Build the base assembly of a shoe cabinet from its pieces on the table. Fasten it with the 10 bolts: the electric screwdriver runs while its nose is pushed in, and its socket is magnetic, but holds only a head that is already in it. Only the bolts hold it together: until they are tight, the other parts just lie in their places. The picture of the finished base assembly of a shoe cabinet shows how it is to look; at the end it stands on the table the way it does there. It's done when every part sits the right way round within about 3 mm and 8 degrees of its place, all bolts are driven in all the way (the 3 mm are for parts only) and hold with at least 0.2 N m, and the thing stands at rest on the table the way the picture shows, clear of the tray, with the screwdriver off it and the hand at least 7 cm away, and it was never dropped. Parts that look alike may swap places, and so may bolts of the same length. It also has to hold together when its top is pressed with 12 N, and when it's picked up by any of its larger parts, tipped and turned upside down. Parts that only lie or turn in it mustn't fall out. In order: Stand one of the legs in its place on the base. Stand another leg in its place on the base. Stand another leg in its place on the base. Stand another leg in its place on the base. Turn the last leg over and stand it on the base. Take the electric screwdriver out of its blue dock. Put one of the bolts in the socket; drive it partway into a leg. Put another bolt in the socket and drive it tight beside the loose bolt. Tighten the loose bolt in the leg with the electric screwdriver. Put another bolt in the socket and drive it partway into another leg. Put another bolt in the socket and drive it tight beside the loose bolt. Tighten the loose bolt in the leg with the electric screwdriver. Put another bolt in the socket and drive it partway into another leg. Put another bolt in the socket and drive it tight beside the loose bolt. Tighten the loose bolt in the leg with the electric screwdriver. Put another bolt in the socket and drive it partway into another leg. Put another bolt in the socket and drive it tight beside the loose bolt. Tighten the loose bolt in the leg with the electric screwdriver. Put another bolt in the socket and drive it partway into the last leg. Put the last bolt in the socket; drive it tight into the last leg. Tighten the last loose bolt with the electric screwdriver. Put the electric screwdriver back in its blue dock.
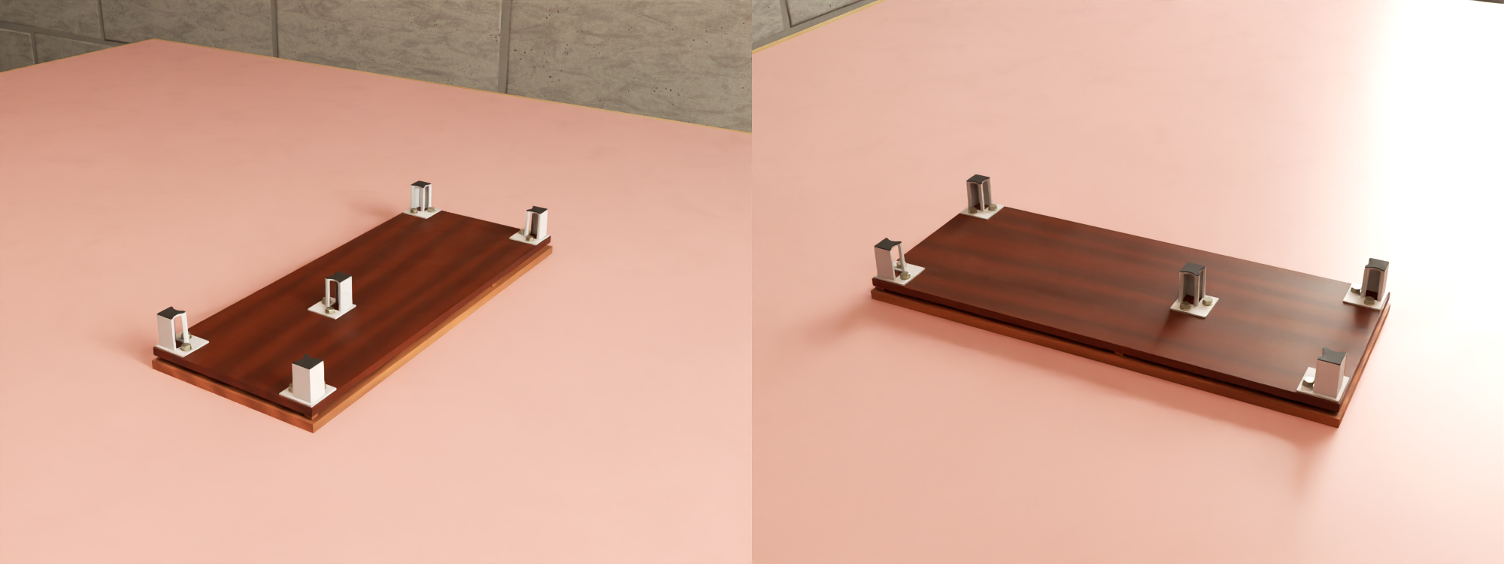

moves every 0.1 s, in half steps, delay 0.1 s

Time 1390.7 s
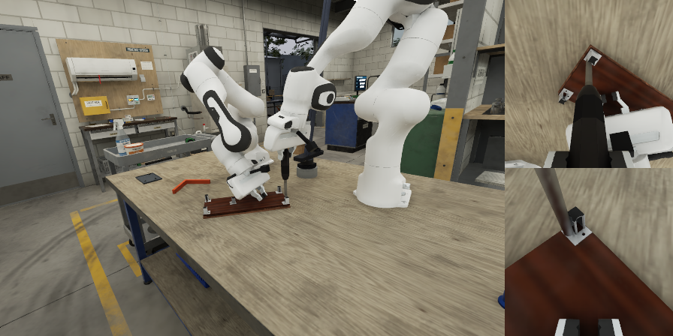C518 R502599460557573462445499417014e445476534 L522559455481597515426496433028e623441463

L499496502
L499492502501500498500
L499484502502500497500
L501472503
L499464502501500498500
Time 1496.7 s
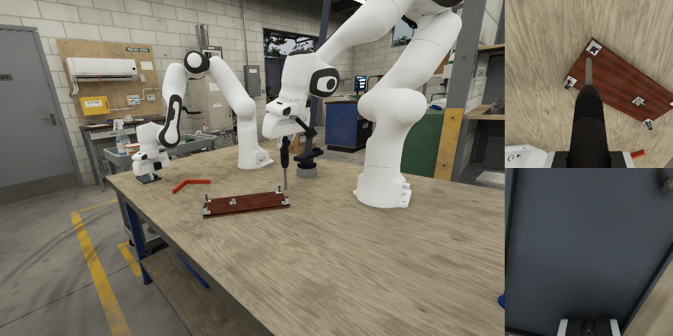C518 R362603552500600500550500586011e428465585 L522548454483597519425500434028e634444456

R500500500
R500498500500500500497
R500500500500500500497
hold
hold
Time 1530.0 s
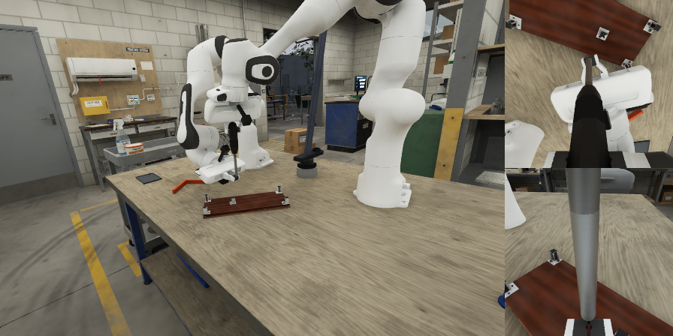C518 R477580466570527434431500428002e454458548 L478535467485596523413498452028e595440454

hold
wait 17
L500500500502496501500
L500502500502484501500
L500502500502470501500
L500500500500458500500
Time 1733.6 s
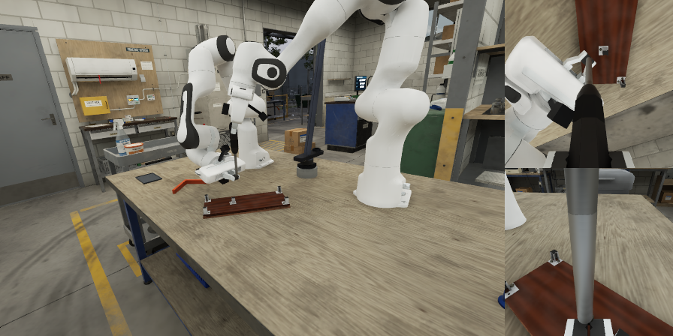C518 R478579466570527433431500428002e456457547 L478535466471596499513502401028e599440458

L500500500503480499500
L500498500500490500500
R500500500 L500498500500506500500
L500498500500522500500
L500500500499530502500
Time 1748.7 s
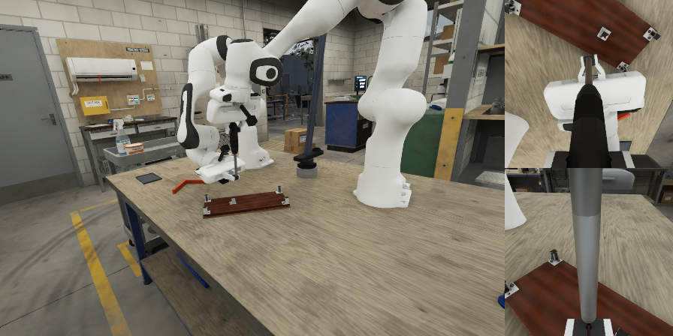C518 R478579466570527433431500428002e456457547 L479535466481596522421498439028e597440455

hold
hold
hold
hold
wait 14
L500500500500496500500
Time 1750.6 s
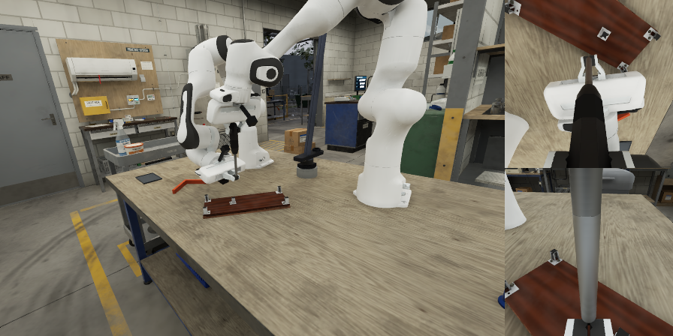C518 R477580466570527433431500428002e456457547 L479536466480595523421498439028e597440455

L500498500502488501500
L500498500502482501500
L499498502502480501500
L499500502501478498500
L500500500503478499500
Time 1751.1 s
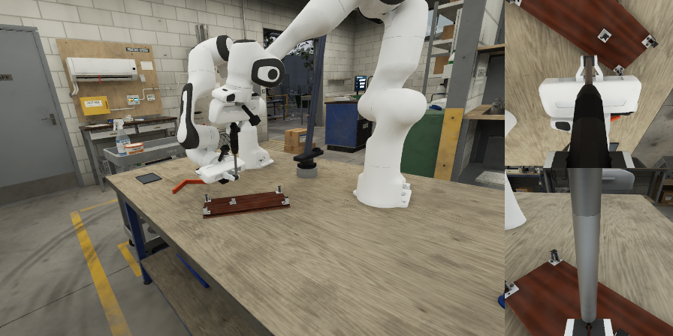C518 R478579466570527433431500428002e456457547 L479535466477595520432499427028e598440455

L500500500503478499500
L500500500502478501500
L500500500502478501500
L500500500503478499500
L499500502501478498500
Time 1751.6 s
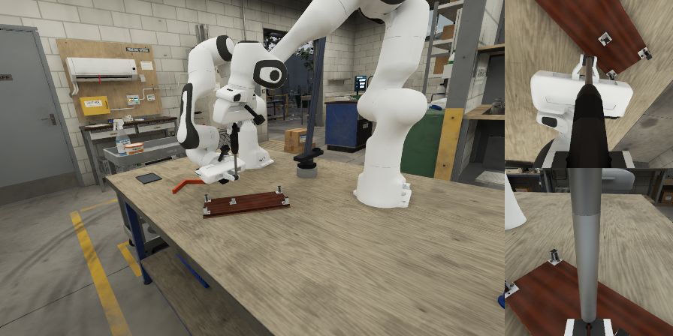C518 R477580466570527433431500428002e456457547 L479536466474595516447499416028e599440456

L499500502501480498500
L500500500503480499500
L500500500503478499500
L502498501502478501500
L500498500503478499500
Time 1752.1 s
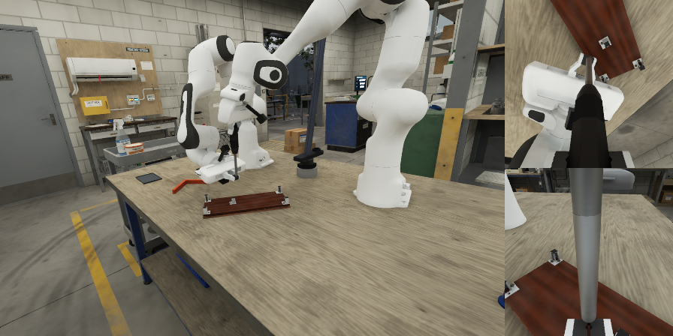C518 R478580466570527433431500428002e456457547 L479535466471595510467500406028e600440457

L499498502503478499500
L499500502503478499500
L500500500501478498500
L498500499501480498500
L500500500500480500500
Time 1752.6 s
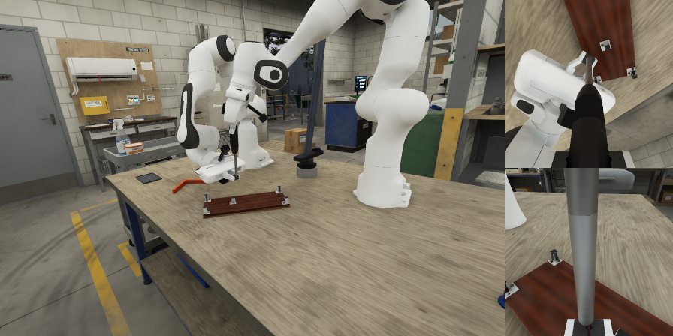C518 R478579466570527433431500428002e456457547 L478535466470595506485502401028e600440457

L500500500500478500500
L500500500500478500500
L500500500500478500500
L501500498503478499500
L501500498503478499500
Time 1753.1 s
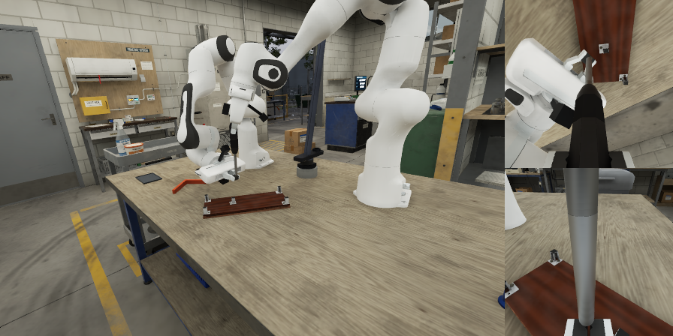C518 R478580466570527433431500428002e456457547 L478535466470595500507503400028e600440458

L500500500501480498500
L500500500500478500500
L500500500500484500500
L500500500500500500500
L500500500500516500500
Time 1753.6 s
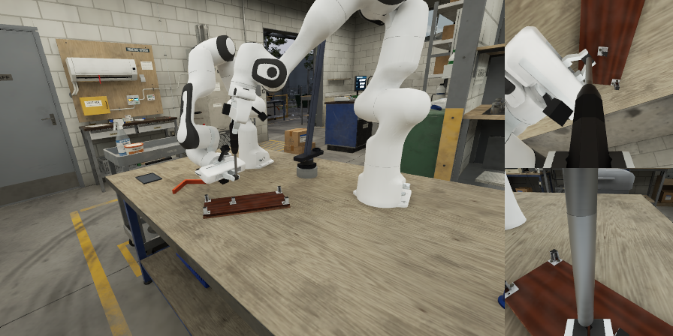C518 R478580466570527433431500428002e456457547 L478535466470595496522503402028e600440459

L500500500500526500500
L502500501499534502500
L500500500499538502500
L499500502497538501500
L499500502497538501500
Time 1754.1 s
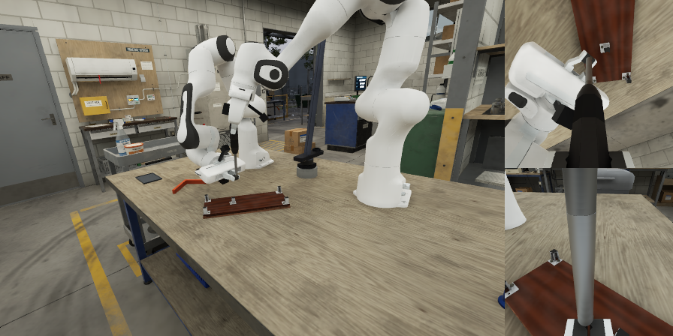C518 R478580466570527433431500428002e456457547 L478535466470595504493502400028e600440458

L500500500499540502500
L501500498500540500500
L500500500500540500500
L501500503497540501500
L500500500499538502500
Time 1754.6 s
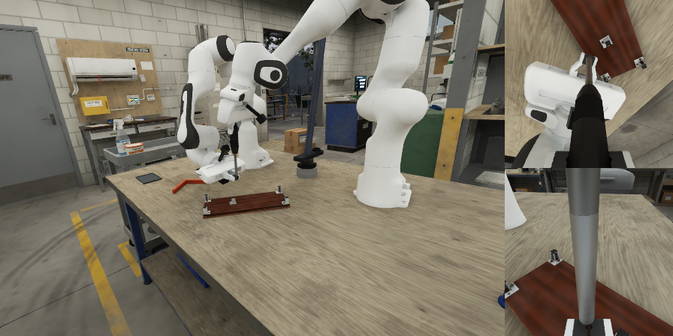C518 R478580466570527433431500428002e456457547 L478535466473595514454500411028e599440456

L500500500499538502500
L500500500499538502500
L500500500497538501500
L498500499500532500500
L500500500500526500500
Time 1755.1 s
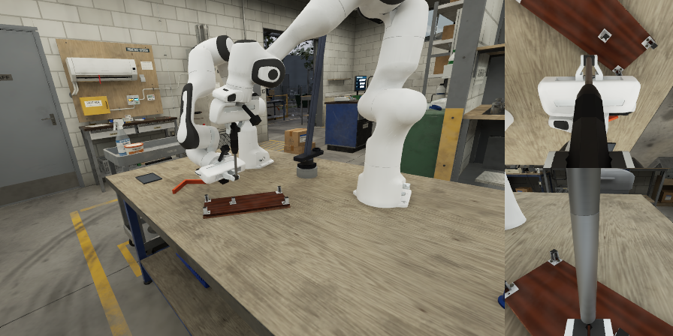C518 R478580466570527433431500428002e456457547 L479535466478595521428499430028e598440455

L502500501499520502500
hold
L498500499500502500500
hold
hold
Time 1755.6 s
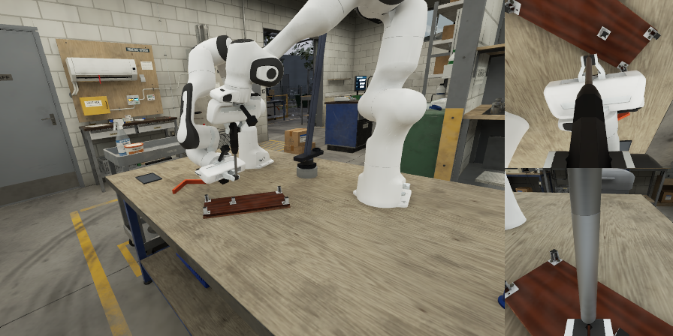C518 R478580466570527433431500428002e456457547 L478535466480595523421498439028e597440455

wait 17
L500498500
L500494500
L500488500500500500500
L500480500
L500478500501500498500
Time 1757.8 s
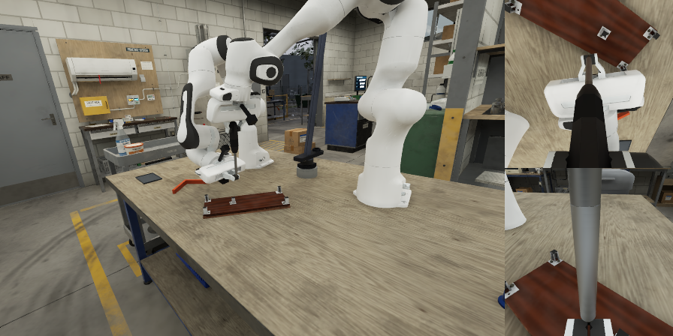C518 R478579466570527433431500428002e456457547 L479534466481595523421499439028e597440455

L500484500
L501490498
hold
hold
hold
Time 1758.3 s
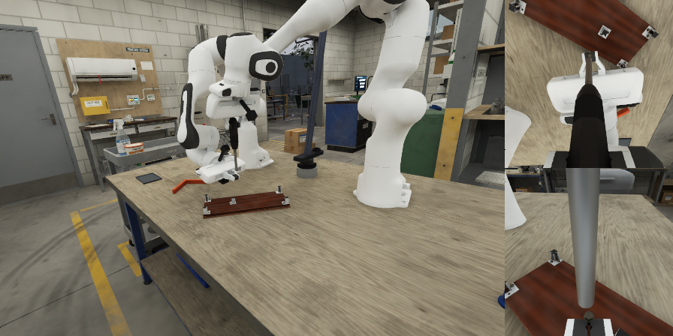C518 R478579466570527433431500428002e456457547 L479531466481595523421499439028e599440455

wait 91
L500500500
L498508499502500501500
L498516499
L499518497502500501500
hold
hold
hold
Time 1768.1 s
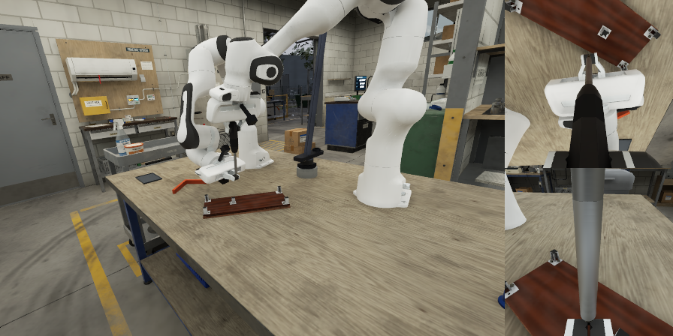C518 R478579466570527433431500428002e456457547 L478534466480595524421499439028e597440455

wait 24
L500500500
hold
L499500497500498500500
L499502497
L500504500
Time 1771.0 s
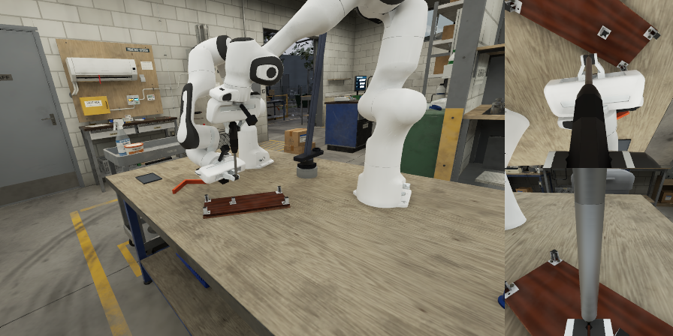C518 R478579466570527433431500428002e456457547 L478535465480595524421499438028e597440455

hold
L500500500
L501500498
hold
L500500500
hold
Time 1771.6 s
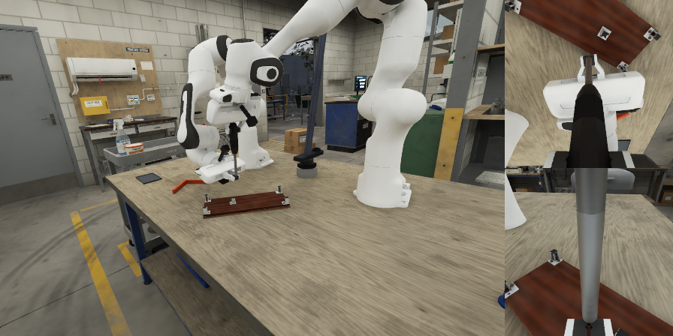C518 R478580466570527433431500428002e456457547 L478535465480595524421499438028e597440455

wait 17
L500500500500492500500
L500502500500482500500
L500502500500478500500
L498500499501478498500
L499500497501478498500
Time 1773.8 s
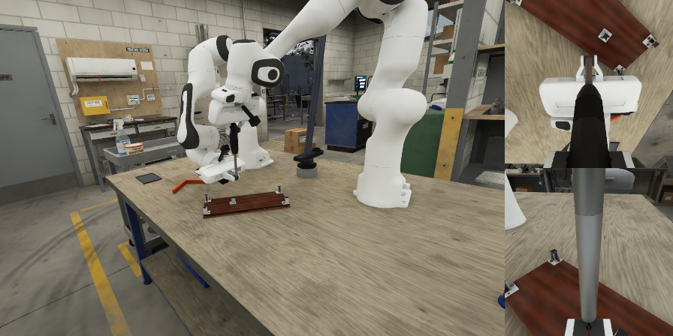C518 R477580466570527433431500428001e456457547 L478536465478595522430500429028e597440455

L501500498500478500500
L501500498500478500500
L498500499500478500500
L498500499500478500500
L500500500500480500500
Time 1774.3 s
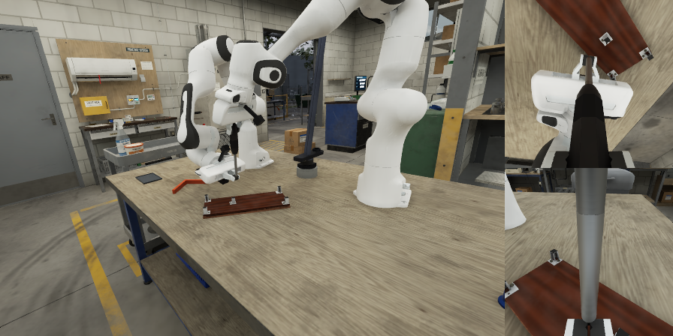C518 R478580466570527433431500428002e456457547 L478536465474595517448501415028e598440456

L500500500500480500500
L498500499500478500500
L500500500500478500500
L500500500500478500500
L500500500500478500500
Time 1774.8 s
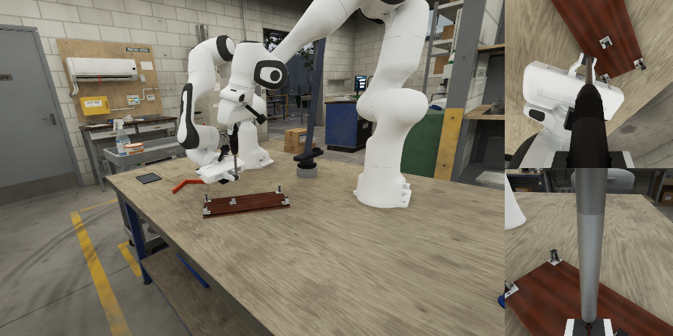C518 R478580466570527433431500428002e456457547 L478536465472595512466502406028e599440456

L500500500501478498500
L500500500503478499500
L500500500500480500500
L500500500500480500500
L500500500501478498500
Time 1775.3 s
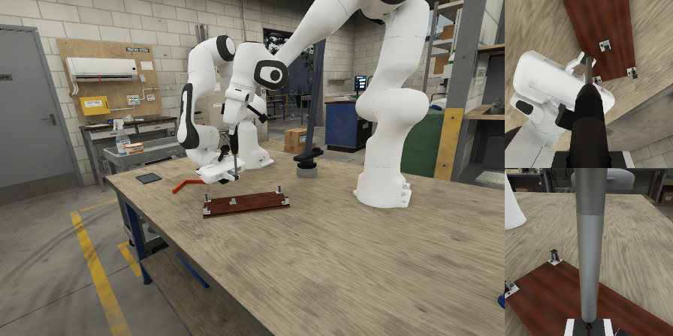C518 R478580466570527433431500428002e456457547 L478536465470595508483503401028e600440457

L500500500501478498500
L501500498503478499500
L501500498503478499500
L502500501500478500500
L500498500501480498500
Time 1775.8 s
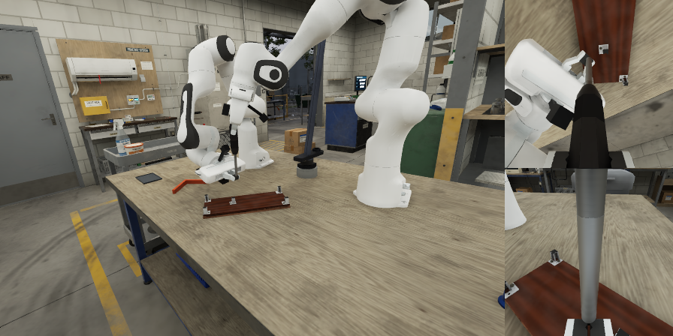C518 R478579466570527433431500428002e456457547 L478536465470595501507504400028e600440458

L501496498501480498500
L500498500501478498500
L500498500501480498500
L500498500501494498500
L502498501500510500500
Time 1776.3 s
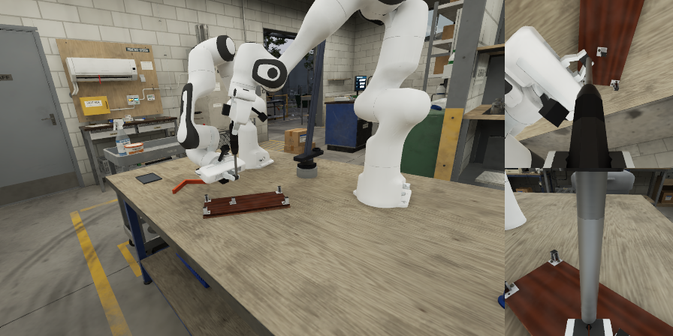C518 R478579466570527433431500428001e456457547 L478536464471596498523504403028e600440459

L501498503500524500500
L501498503500532500500
L499498502500536500500
L499498502500538500500
L499498502500538500500
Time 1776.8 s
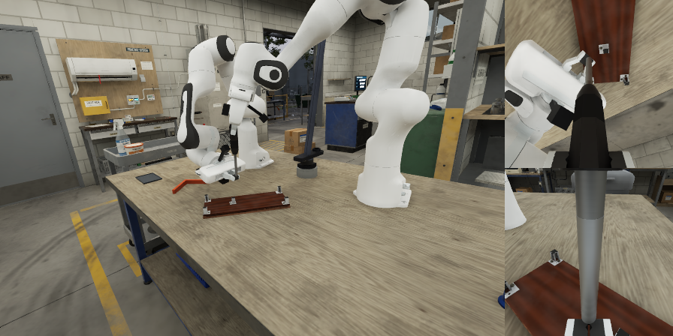C518 R478579466570527433431500428002e456457547 L478536465470595505493503400028e599440457

L502498501499538502500
L502496501499538502500
L502496501500540500500
L500498500500540500500
L502498501500540500500
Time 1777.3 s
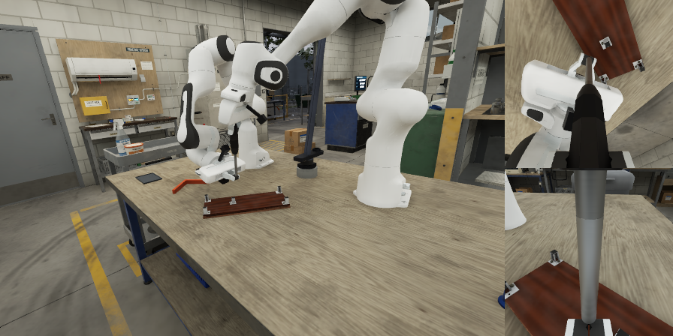C518 R478579466570527433431500428002e456457547 L478536465473595515458502409028e599440456

L502498501499540502500
L500498500499538502500
L500498500500536500500
L501498503500534500500
L502498501499528502500
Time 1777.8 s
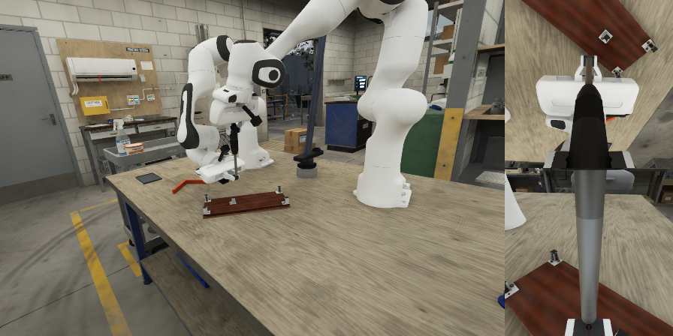C518 R478579466570527433431500428001e456457547 L478536465478595522431500427028e598440455

L500498500500522500500
L500498500500514500500
L500498500
hold
hold
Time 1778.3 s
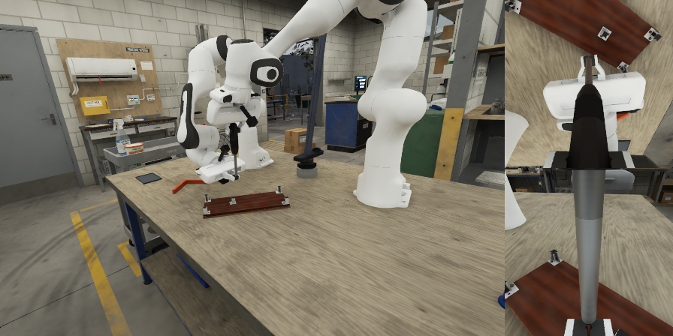C518 R478579466570527433431500428002e456457547 L479536465480595524422499438028e597440455

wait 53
L500496500
R500500500500500500515
R500500500500500500512
hold
hold
R499500502 L501496498
R494502506 L503490499
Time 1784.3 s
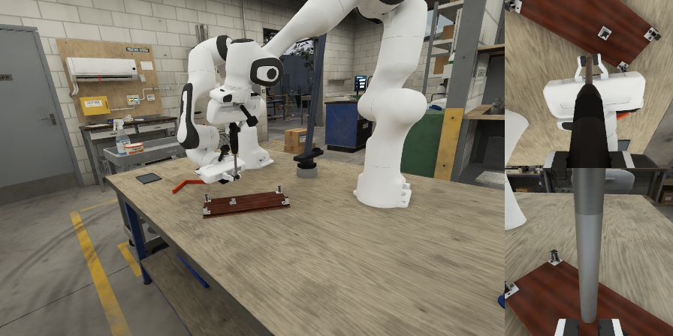C518 R478579466570527433431500428014e456457547 L479535465480595524422500438028e597440455

R495504511502500501500 L508484503500502500500
R503508514504500505500 L519482508500506500500
R522512514507502507500 L536482511498510499500
R540518512511504512500 L556480517498514499500
R561522509516506515500 L574484522498516499500
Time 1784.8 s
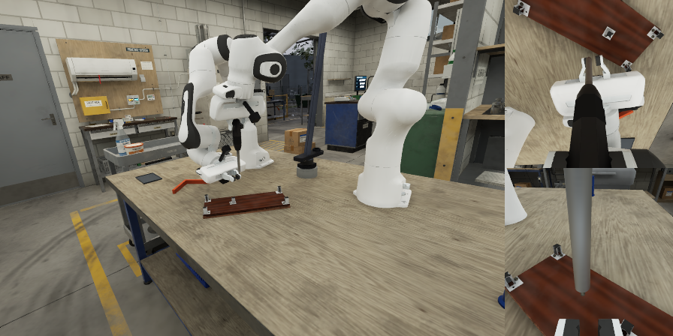C518 R480582469568532434430500428014e459456547 L484532467482595525419499442028e605439455

R580526504520508517500 L590492527497520498500
R587532502520508517500 L596502529497522498500
R579538503518506516500 L592512527498522496500
R561542501515504514500 L579524522498518496500
R544540502511502509500 L560540518498514496500
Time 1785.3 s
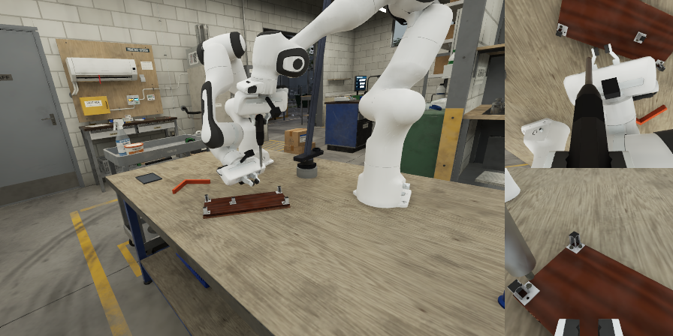C518 R497589470559550436426500432014e467455543 L505531473486596525410499456028e623441456

R526534500506502506500 L540554512498510499500
R512528500 L523566505
R503520499 L512566503501502498500
R500512500 L504554500
R500508500 L501536498
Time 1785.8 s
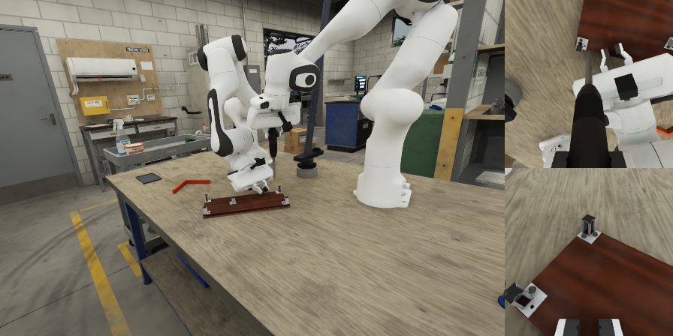C518 R504597470555556438425500434014e468461536 L515547476490596525407500463028e621440455

R500506500 L500520500
R500506500 L500510500
hold
R499506502
R499508502
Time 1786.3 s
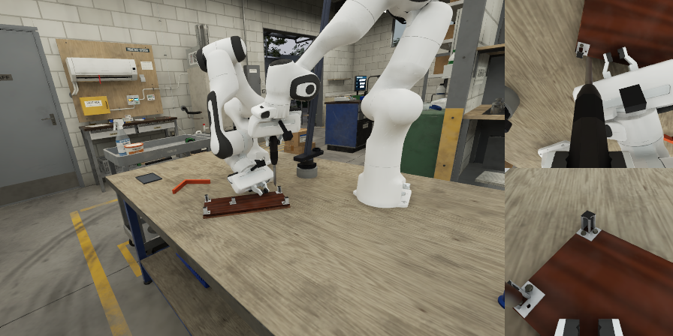C518 R504598470555555438425500434014e467461535 L515551476490596525407500463028e618440455

hold
hold
hold
hold
hold
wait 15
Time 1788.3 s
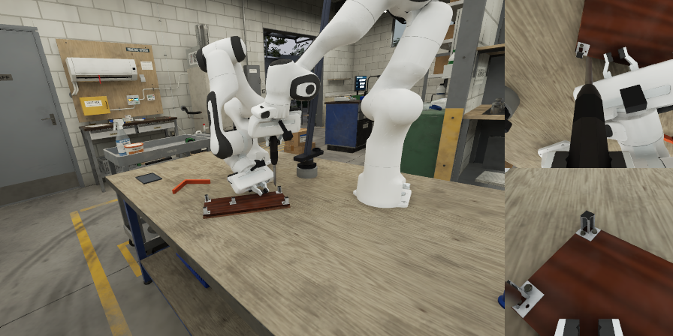C518 R504598470555555437425499434014e467461535 L515551476490596525407500463028e619440455

hold
hold
hold
hold
hold
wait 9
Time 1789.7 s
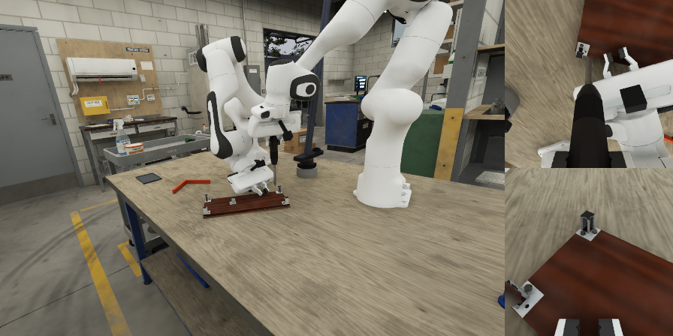C518 R504598470555555437425499434014e467461535 L515551476490596525407500463028e619440455

hold
hold
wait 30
L500504500
L501518503498500499500
L504532505499500497500
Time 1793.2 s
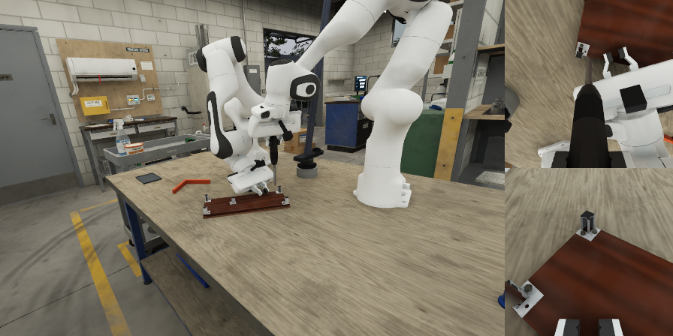C518 R504598470555555437425499434014e467461535 L515552476490596525407500463028e617440455

L507528504499500497500
hold
hold
L500498500
hold
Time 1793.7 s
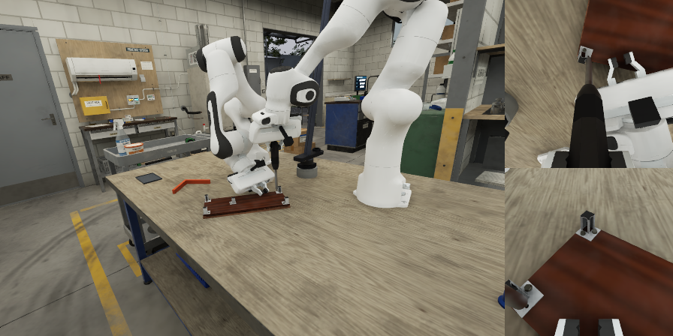C518 R504598470555555437425499434014e467461535 L515557477491597525407501463028e614439455

hold
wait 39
L500500500
L500502500
L500504500
L500504500
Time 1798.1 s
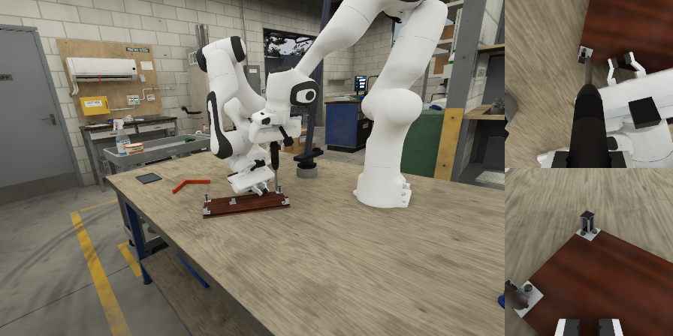C518 R504598470555555437425499434014e467461535 L515557477491597525407501463028e614439455

L500504500
L500504500
hold
hold
hold
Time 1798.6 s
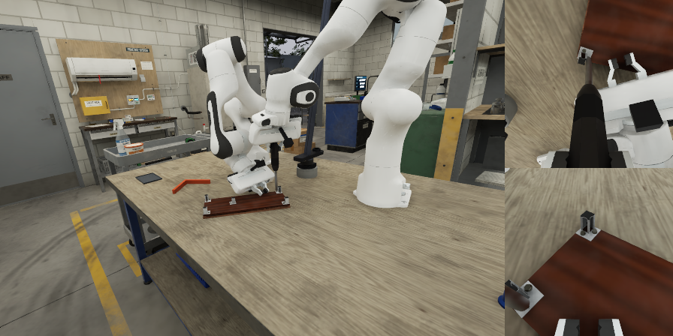C518 R504598470555555437425499434014e467461535 L515558477491597525407501463028e613439455

hold
hold
hold
hold
hold
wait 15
